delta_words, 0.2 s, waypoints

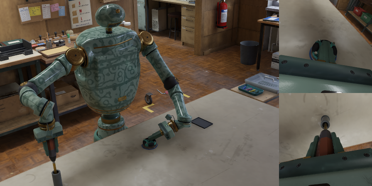R -419 828 1251, 0 100 0, -84 0 -54, 32. L 16 992 1586, -90 33 -27, -28 1 96, 0. Base. Camera 1797, -2 41 91, 100 4 0

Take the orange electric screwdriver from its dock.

R right 3 up 28 away 1 tipaway 0 close 10 L down 2 away 1 tipaway 0 open 1 B500500500
